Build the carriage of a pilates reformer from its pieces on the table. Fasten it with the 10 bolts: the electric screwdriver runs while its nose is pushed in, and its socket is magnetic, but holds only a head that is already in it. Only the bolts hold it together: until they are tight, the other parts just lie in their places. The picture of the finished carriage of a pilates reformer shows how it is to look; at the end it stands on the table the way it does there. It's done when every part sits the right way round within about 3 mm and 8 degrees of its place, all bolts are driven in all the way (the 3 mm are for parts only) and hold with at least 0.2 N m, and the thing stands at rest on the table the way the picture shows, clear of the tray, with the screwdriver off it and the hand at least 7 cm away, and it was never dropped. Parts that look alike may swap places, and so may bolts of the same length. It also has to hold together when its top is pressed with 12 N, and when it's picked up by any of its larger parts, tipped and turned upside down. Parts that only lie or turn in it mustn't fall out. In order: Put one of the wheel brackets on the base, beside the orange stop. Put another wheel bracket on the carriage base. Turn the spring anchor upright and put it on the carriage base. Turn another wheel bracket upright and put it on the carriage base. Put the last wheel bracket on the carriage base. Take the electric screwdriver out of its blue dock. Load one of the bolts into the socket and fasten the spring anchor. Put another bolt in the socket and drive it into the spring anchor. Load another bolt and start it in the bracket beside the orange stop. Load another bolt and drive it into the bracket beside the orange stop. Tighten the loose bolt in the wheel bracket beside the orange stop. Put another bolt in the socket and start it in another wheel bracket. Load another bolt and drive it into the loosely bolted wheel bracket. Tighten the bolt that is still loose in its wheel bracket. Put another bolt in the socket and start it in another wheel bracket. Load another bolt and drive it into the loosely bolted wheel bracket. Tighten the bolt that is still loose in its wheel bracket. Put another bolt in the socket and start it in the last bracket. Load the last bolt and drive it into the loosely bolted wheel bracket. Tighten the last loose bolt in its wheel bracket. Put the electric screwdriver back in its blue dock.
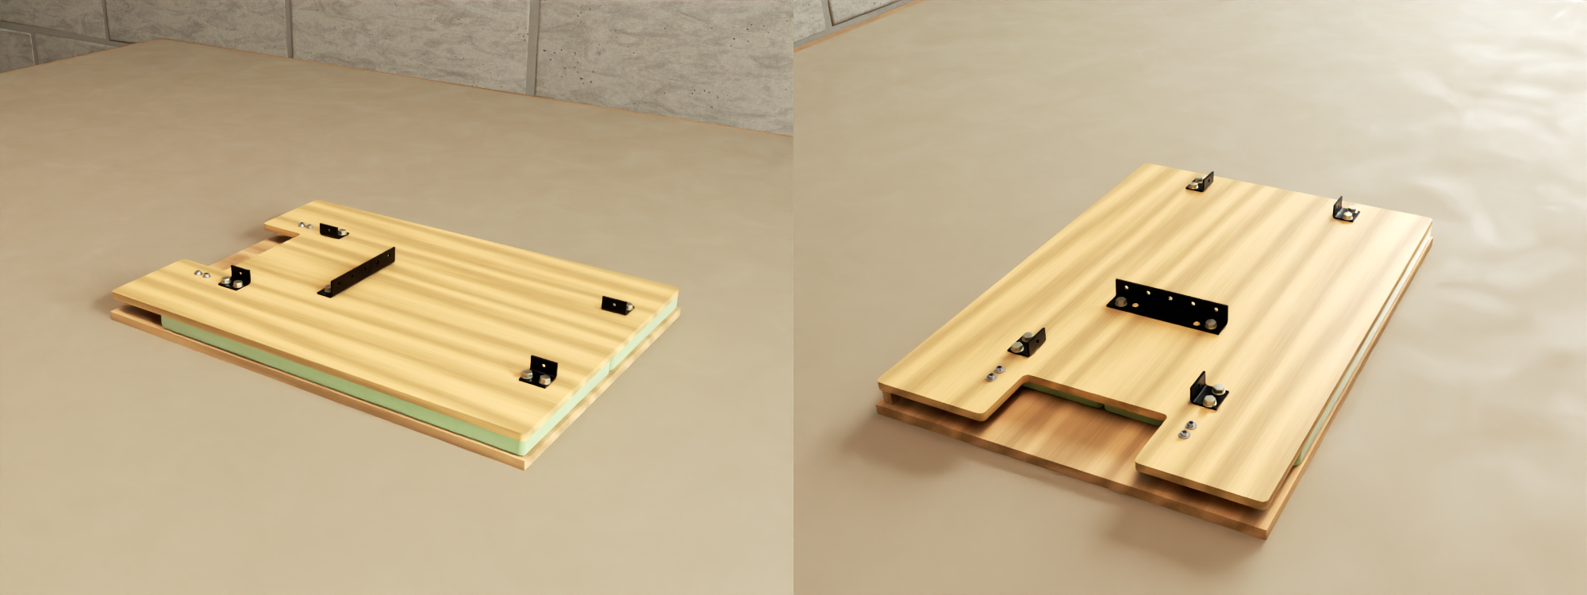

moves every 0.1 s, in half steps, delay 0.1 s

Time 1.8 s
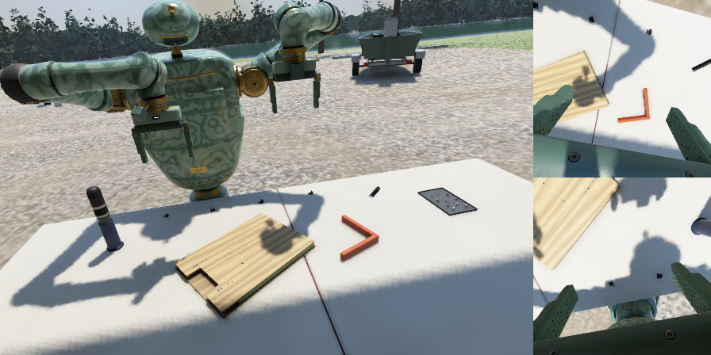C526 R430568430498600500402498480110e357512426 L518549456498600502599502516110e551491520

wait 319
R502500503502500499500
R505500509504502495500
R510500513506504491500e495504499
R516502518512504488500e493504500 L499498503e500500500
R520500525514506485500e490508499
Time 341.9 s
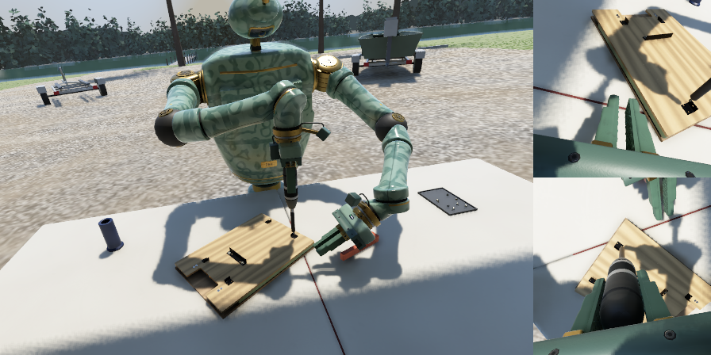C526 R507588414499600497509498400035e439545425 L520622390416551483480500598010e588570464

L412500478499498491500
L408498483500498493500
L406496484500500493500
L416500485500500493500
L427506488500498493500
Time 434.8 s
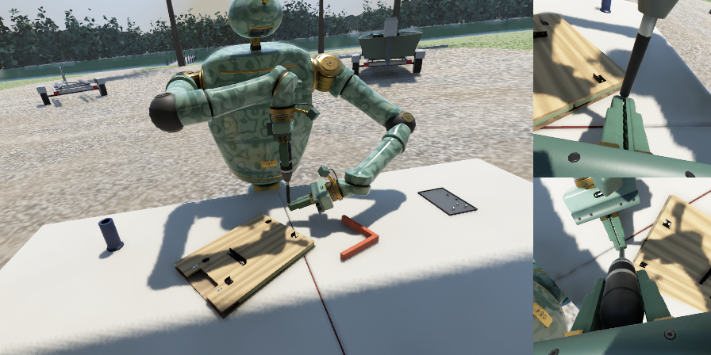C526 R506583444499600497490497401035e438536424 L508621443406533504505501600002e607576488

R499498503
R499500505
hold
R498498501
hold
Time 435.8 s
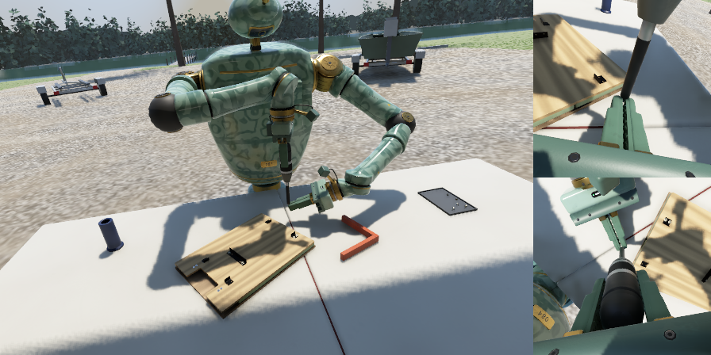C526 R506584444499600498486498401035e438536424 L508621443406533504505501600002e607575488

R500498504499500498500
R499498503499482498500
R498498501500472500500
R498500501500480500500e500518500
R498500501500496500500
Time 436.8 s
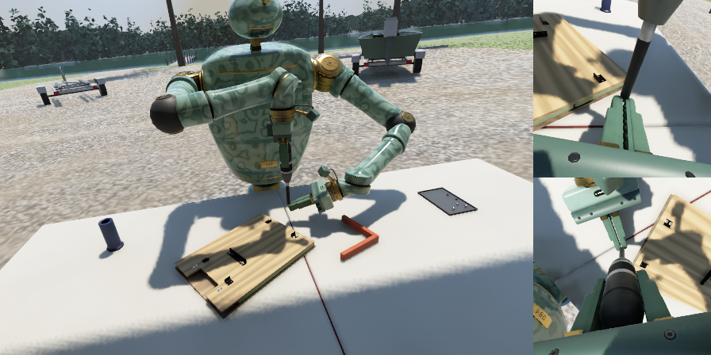C526 R506584444499600497491497400035e439537424 L508621443406534504505501600002e607576488

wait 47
L498500501500500500514
L498500501500500500508
hold
L501498502
hold
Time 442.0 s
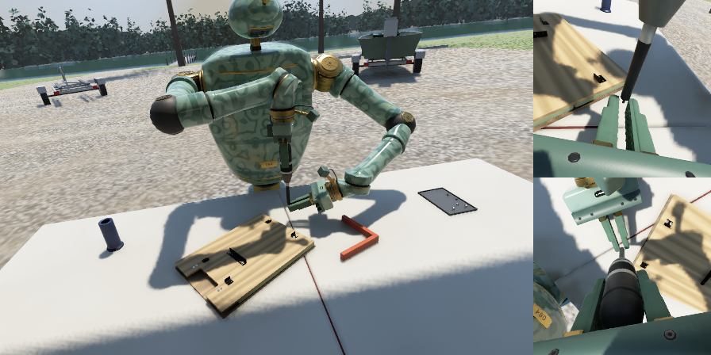C526 R506585444499600497490497400035e439537424 L508621443406534504505501600010e607576488

R498494501 L501500502
R498492501
R499488498 L500502500
R497486495
R488486484 L495500491501500497500
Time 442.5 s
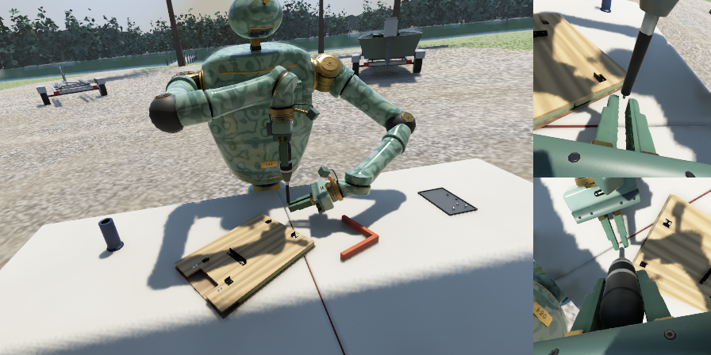C526 R506583444499600497491497400035e438536424 L508621443406534504505501600010e607576488

R479488469 L490500480500500496500
R470494450 L482498459499500491500
R462500437500502500500 L476496442499500487500
R458502427 L469496425499500482500
R456502424e455522504 L465498416499500479500
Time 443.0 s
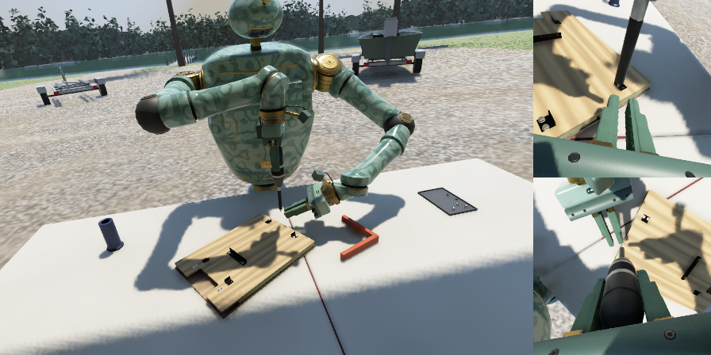C526 R499582431499600498490498401035e430536424 L504621433409541504505501600010e603574480

R456502424 L466498413499500479500
R453500423 L465496411498498480500e434466425
R453500423 L469502421499498482500
R455500422 L477508435500498484500
R455502422 L485514455497500488500
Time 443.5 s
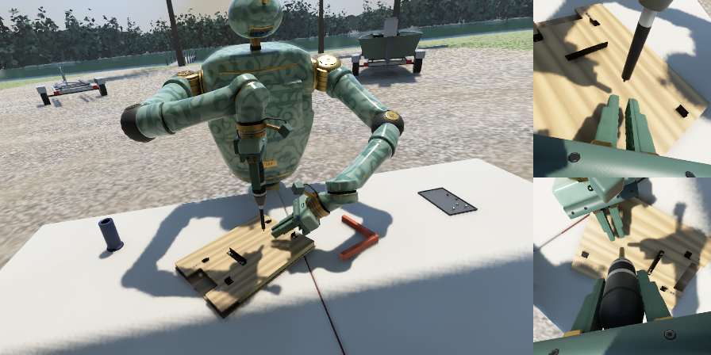C526 R486583410499600498490498401035e419541425 L494622410417556504505500600010e586567461

R454504420 L492520475498500492500
R456504419 L497520490
R456502419 L499516498
R459502424 L500510500
R459506429e510516501
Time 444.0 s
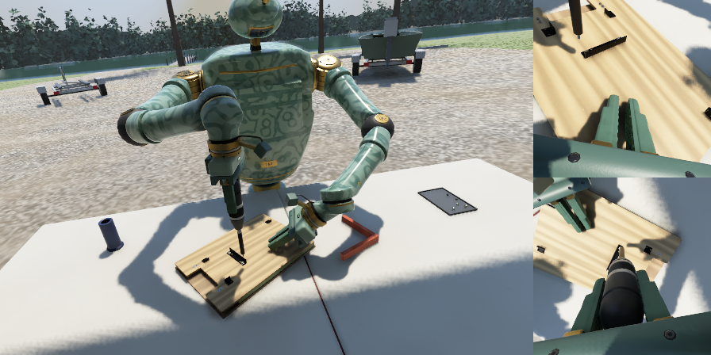C526 R473585388499600499490498401035e416543426 L493626405420560504505501600010e577568457

R467508441 L499506503
R478510455
R489508474
R497504490
R501500497
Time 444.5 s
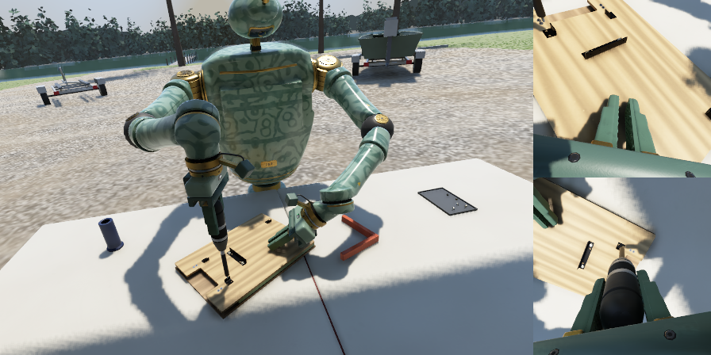C526 R466588376499600498490498401035e419546426 L492626404420559503505501600010e577568457

hold
hold
hold
hold
hold
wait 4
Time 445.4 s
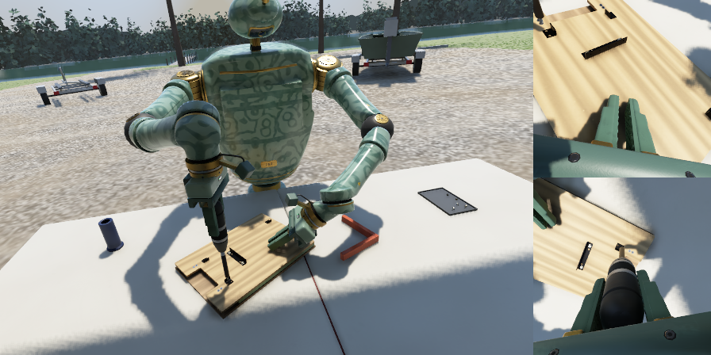C526 R466588375499600498490498401035e419546426 L492626404420559503505501600010e577568457

hold
hold
hold
hold
hold
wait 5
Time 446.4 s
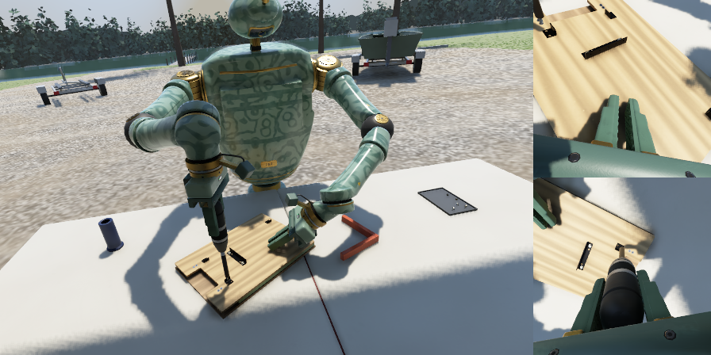C526 R466588375499600498490498401035e419546426 L492626404420559503505501600010e577568457

R498500501
R498502501
R498506501
R498510501
R498510501
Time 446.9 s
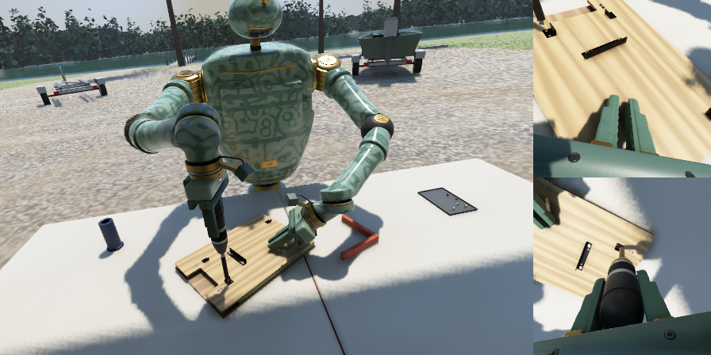C526 R466590375499600498490498401035e419547426 L492626404420559503505501600010e577568457

R500506500
R500502500
R501502502
hold
R498500501
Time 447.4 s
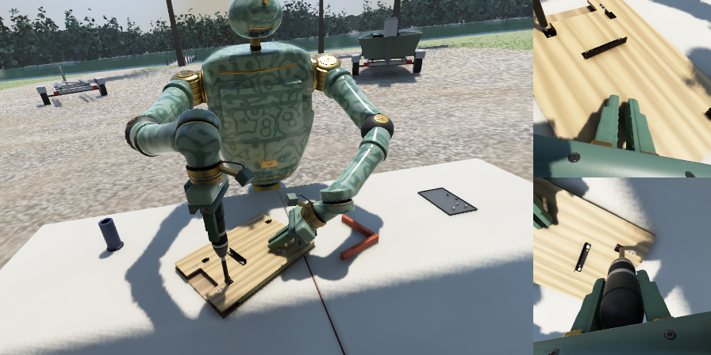C526 R466592375499600498490498401035e419549426 L492626404420559503505501600010e577568457

R498500501
R500502500
hold
hold
hold
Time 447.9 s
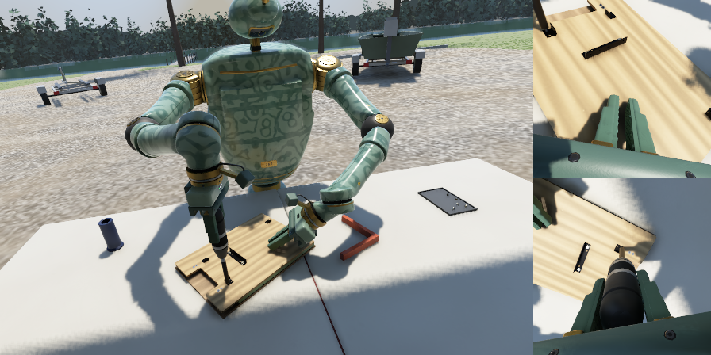C526 R466593375499600498490498401035e419549427 L492626404420559503505501600010e577568457

hold
hold
hold
hold
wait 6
R501498502
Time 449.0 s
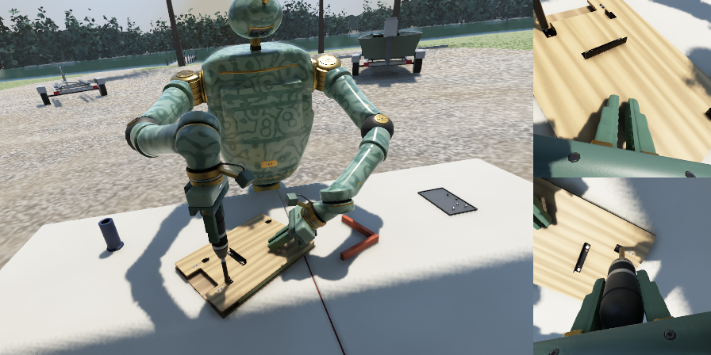C526 R466593375499600498490498401035e419549427 L492626404420559503505501600010e577568457

hold
R501500502
R501502502
R500502500
R500502500
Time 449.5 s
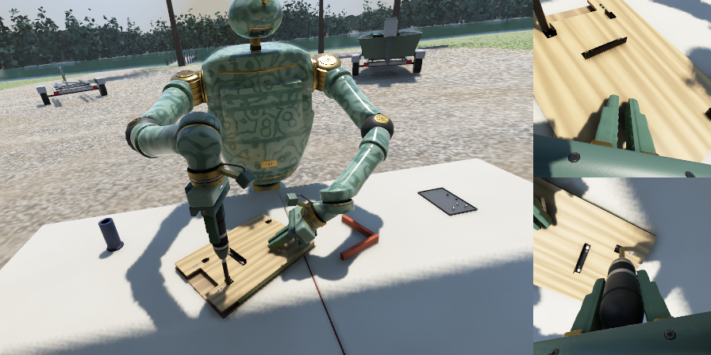C526 R466593375499600497490497401035e419549427 L492626404420559503505501600010e577568457

R500504500
R499506503
R498508501
R500506500
L501506502
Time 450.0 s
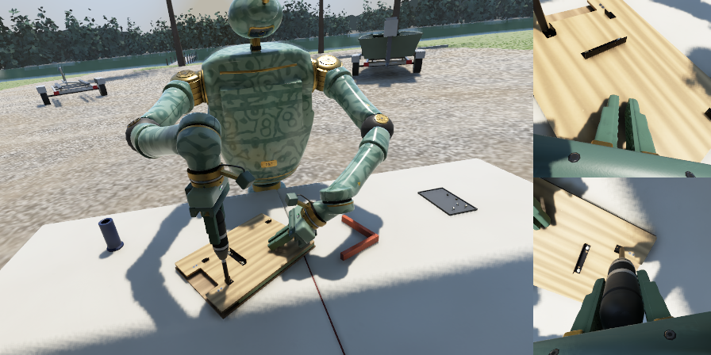C526 R466594375499600497490497401035e419550427 L492626405420559503505501600010e577568457

R501506502
hold
hold
hold
R500504500
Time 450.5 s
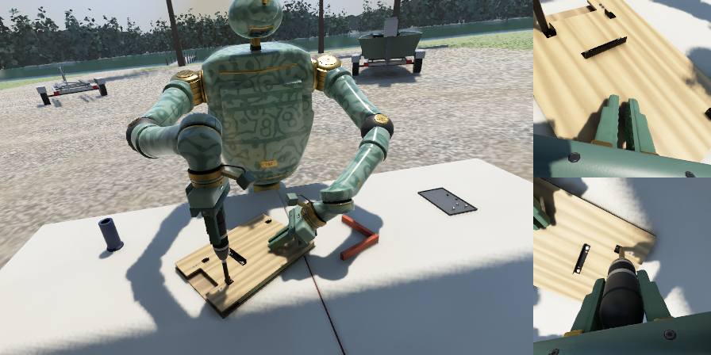C526 R466594375499600497490497401035e419550427 L492626405420559503505501600010e577568457

hold
R500504500
hold
hold
R498506501
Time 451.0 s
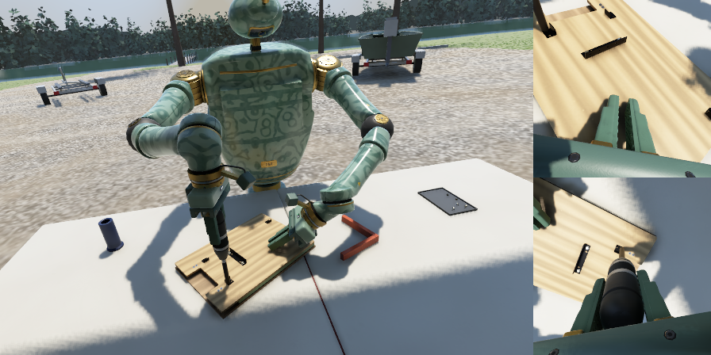C526 R466594375499600498490497401035e419550427 L492626405420559503505501600010e577568457

hold
R498504501
hold
hold
hold
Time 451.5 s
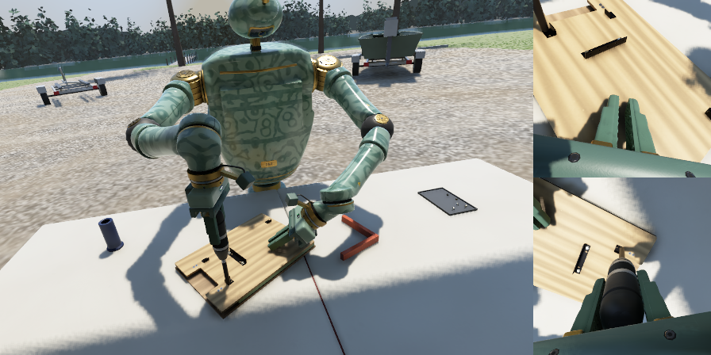C526 R466594375499600497490497401035e419550427 L492626405420559503505501600010e577568457

hold
hold
hold
hold
hold
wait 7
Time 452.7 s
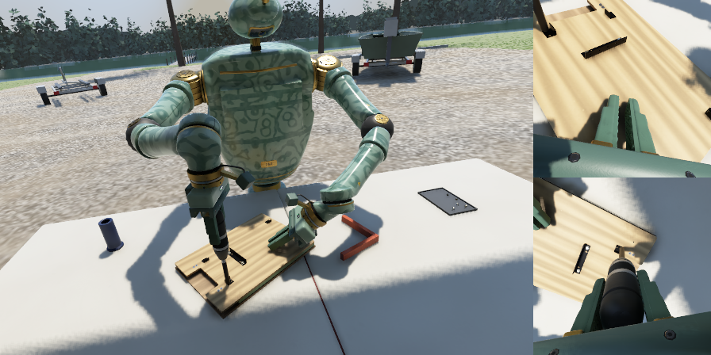C526 R466594375499600497490497401035e419550427 L492626405420559503505501600010e577568457

hold
hold
hold
hold
hold
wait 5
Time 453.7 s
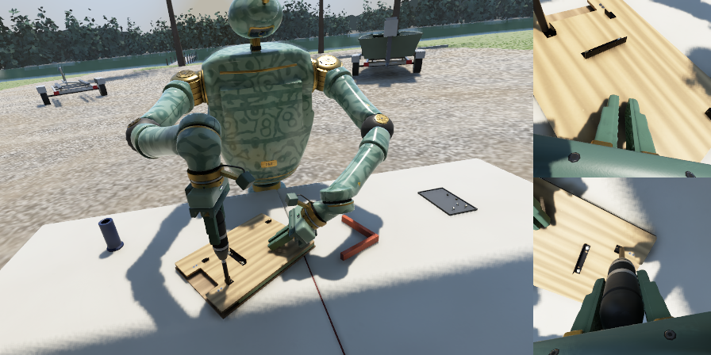C526 R466594375499600497490497401035e419550427 L492626405420559503505501600010e577568457

hold
hold
hold
hold
hold
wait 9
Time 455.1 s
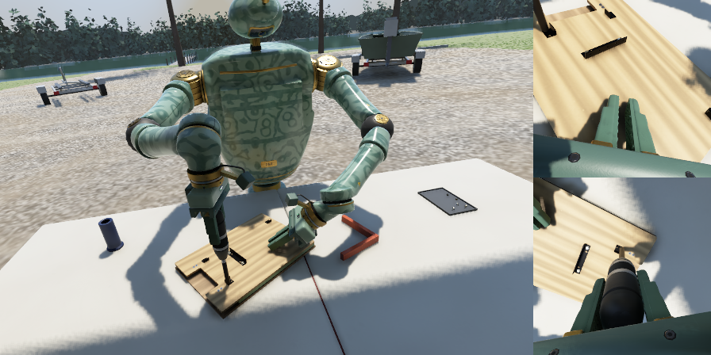C526 R466594375499600497490497401035e419550427 L492626405420559503505501600010e577568457

hold
hold
hold
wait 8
R500502500
R500500500
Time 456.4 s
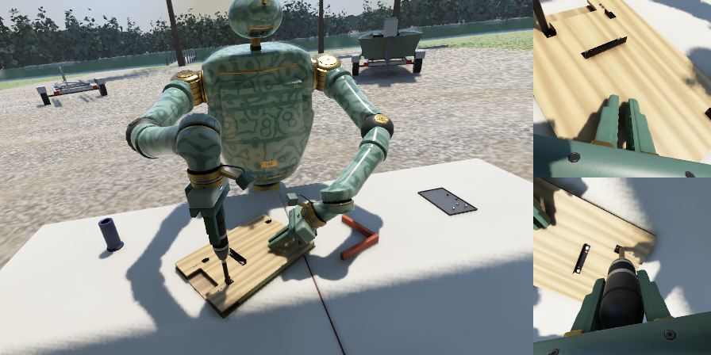C526 R466594375499600497490497401035e419550427 L492626405420559503505501600010e577568457

R500496500
R498490501
R498480501
R500470500 L502502503
R501470502 L507496503
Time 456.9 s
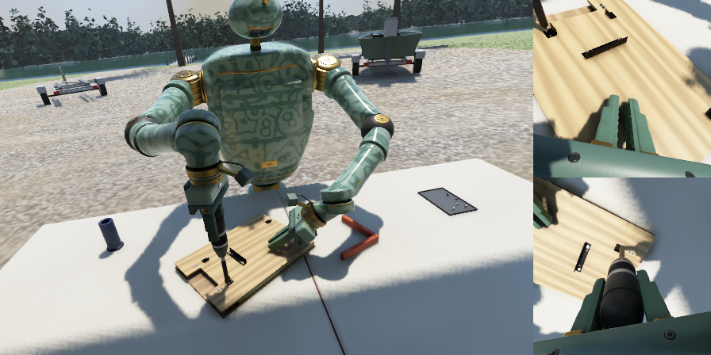C526 R466591375499600498490498401035e419549426 L492626404420559504505501600010e577568457

R503474501 L510486501
R501480502 L522474501
R500484500 L537468503499504498500
L555468509499512494500
R501496502 L568476515500522488500
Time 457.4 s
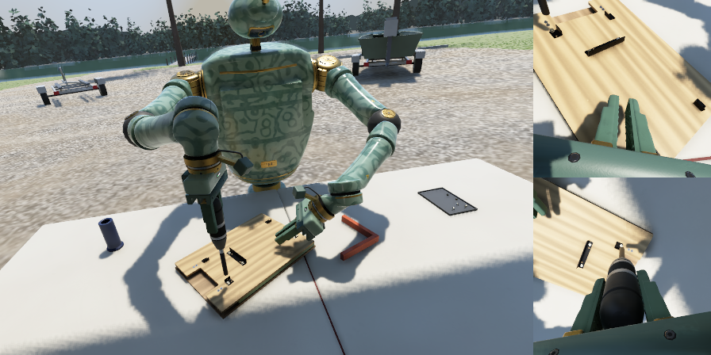C526 R466586375499600498490498401035e419545426 L499621405421561505508501600010e582565457

L581488521499532482500
L592498529494542478500
L601502535492550475500
L605506539491552473500e521464499
L604506537487554475500
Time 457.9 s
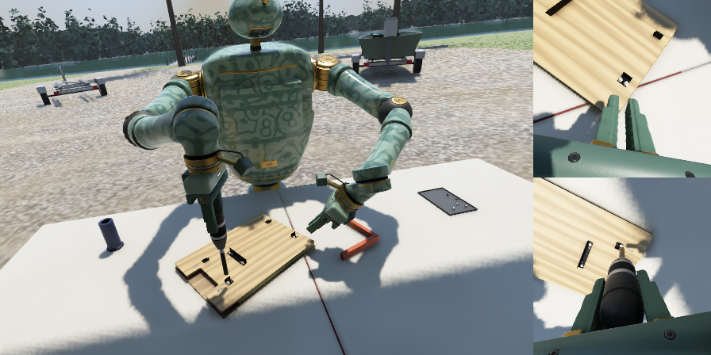C526 R466586375499600498490498401035e419545426 L523619411439575526542502591010e589557458

L602508534486554476500
L603510531484554477500
L602508529482554478500
L602506529480554482500
L600504526478554483503
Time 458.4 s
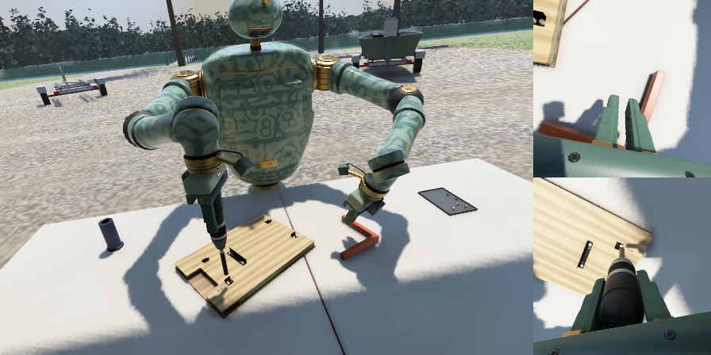C526 R466586375499600498490498401035e419545426 L551621419472590534580502560010e597551461

L602504525476552487503
L601506523475552489496
L602504525473554490500
L596502524473552493500
L594502525475550497500
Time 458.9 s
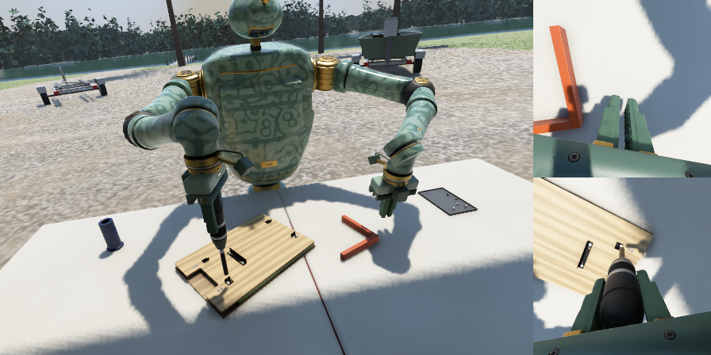C526 R466586375499600498490498401035e419545426 L579622425495598519599502514008e612548476

L594502525474552499500
L593502526473552502500
L590502525473550505500
L591500522472552508500
L591498522474552511500
